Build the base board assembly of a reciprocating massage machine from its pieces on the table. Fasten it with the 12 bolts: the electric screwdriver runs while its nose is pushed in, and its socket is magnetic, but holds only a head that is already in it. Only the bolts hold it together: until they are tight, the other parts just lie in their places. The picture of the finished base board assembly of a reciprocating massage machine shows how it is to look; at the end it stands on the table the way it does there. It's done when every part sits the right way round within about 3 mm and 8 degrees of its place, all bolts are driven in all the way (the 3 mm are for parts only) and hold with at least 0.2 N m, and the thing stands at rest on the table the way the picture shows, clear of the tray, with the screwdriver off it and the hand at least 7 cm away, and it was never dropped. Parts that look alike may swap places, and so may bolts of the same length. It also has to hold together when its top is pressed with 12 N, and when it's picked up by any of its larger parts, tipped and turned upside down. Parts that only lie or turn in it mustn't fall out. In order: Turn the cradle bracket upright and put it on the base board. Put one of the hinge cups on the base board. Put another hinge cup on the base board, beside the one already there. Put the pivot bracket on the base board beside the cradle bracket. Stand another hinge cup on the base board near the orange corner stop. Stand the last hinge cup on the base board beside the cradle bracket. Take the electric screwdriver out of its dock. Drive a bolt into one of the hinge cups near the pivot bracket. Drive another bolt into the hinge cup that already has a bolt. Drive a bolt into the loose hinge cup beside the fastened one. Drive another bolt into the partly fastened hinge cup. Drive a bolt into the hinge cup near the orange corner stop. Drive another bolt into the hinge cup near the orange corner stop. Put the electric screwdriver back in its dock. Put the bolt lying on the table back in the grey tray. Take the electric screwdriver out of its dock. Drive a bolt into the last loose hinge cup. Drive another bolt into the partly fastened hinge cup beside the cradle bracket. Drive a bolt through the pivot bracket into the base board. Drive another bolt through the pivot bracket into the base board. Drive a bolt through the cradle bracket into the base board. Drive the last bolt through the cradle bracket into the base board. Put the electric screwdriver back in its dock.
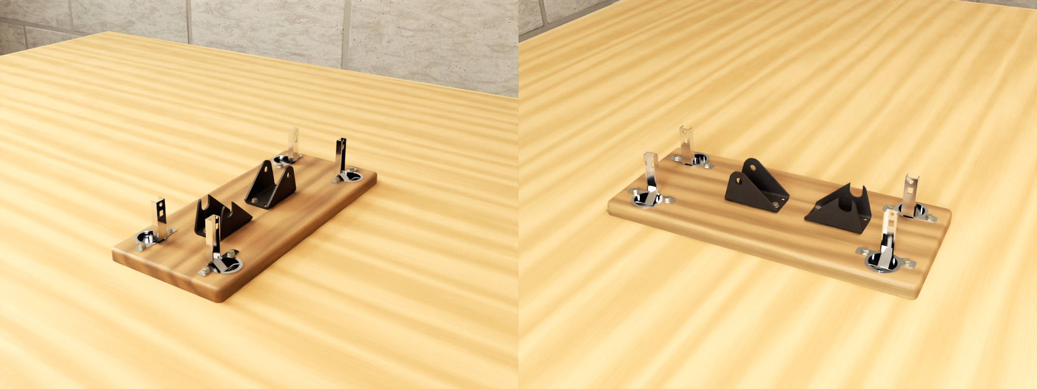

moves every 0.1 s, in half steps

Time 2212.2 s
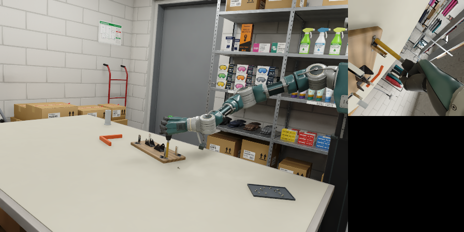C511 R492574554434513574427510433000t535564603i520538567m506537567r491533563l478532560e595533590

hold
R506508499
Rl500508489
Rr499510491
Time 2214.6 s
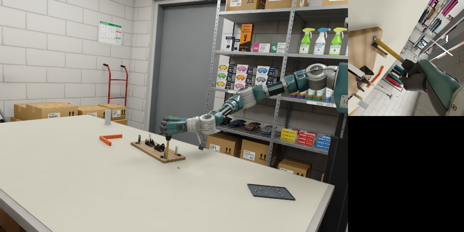C511 R492574554434513574427510433000t535564603i520538567m505537567r491533563l478532560e595533590

hold
hold
hold
hold
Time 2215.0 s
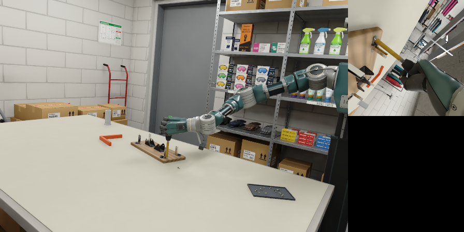C511 R492574554434513574427510433000t535564603i520538567m505537567r491533563l478532560e595533590

hold
Rl500508489
hold
hold
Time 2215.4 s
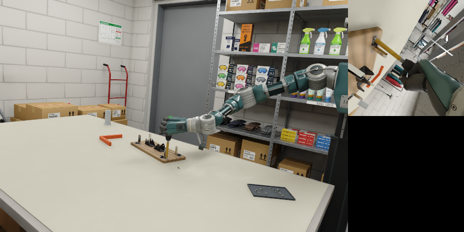C511 R492574554434513574427510433000t535564603i520538567m505537567r491533563l478532560e595533590

R506508499
hold
hold
hold
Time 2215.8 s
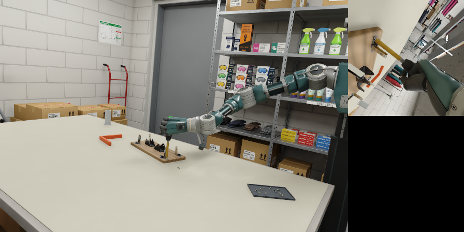C511 R492574554434513574427510433000t535564603i520538567m505537567r491533563l478531560e595533590

hold
hold
Rm501508493
hold
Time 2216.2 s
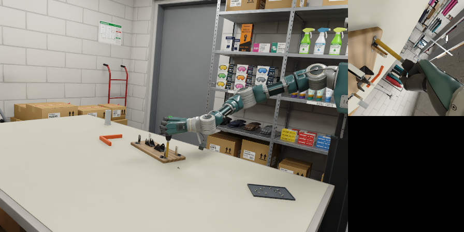C511 R492574554434513574427510433000t535564603i520538567m506537567r491533563l478531560e595533590

hold
Rm500508493
hold
hold
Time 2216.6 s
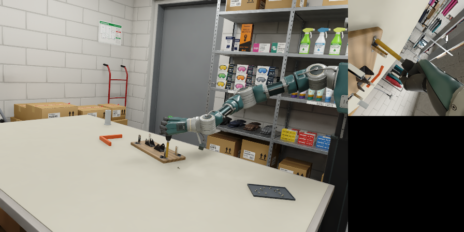C511 R492574554434513574427510433000t535564603i520538567m506537567r491533563l478531560e595533590

hold
hold
hold
R504506498m499508493
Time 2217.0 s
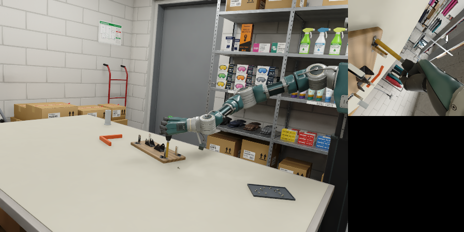C511 R492574554434513574427510433000t535564603i520538567m506537567r491533563l478531560e595533590

R504502500
R506498499
R506496499
R506492499
